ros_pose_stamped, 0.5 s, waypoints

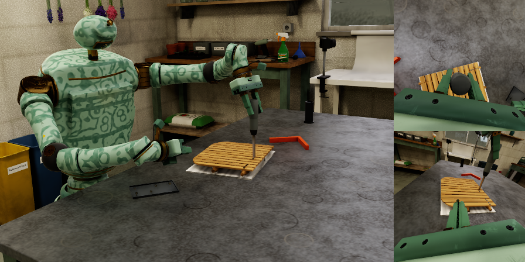R 607 33 864, -9 96 -26, 90 19 39, 2. L 705 276 967, 43 -4 -90, -10 -99 0, 34. Base. Camera 1631 -921 1314, -69 68 -26, 71 71 -4
right_pose: {position: {x: 0.6070, y: 0.0335, z: 0.8636}, orientation: {x: -0.400, y: -0.686, z: -0.494, w: 0.355}}
right_gripper: {position: 0.0016}
left_pose: {position: {x: 0.7048, y: 0.2764, z: 0.9668}, orientation: {x: 0.974, y: -0.050, z: 0.220, w: 0.012}}
left_gripper: {position: 0.0340}
base: {forward: 0.0000, left: 0.0000, turn_left: 0.000}

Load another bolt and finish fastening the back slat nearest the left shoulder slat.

right_pose: {position: {x: 0.6099, y: 0.0476, z: 0.8696}, orientation: {x: -0.503, y: -0.551, z: -0.450, w: 0.491}}
right_gripper: {position: 0.0000}
left_pose: {position: {x: 0.7050, y: 0.2770, z: 0.9602}, orientation: {x: 0.975, y: -0.055, z: 0.217, w: 0.015}}
left_gripper: {position: 0.0240}
base: {forward: -0.0003, left: 0.0002, turn_left: 0.001}
